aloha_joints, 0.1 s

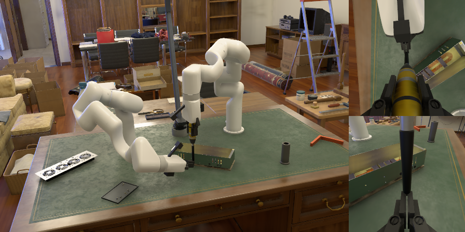R joints -46 61 58 114 26 51 -125, 507 -85 73, -27 91 -31, 96 29 0, 2. L joints 27 24 19 84 -7 73 -32, 500 -62 244, -1 -1 -100, -98 -20 1, 32. Camera 1867 -446 856, -91 20 -36, 24 97 -5
[0.472, 0.421, 0.324, 1.462, -0.128, 1.281, -0.566, 0.36, -0.808, 1.073, 1.010, 1.984, 0.458, 0.893, -2.187, 0.02]

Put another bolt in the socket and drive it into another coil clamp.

[0.470, 0.421, 0.325, 1.460, -0.124, 1.284, -0.569, 0.00, -0.807, 1.076, 1.008, 1.983, 0.458, 0.893, -2.188, 0.18]
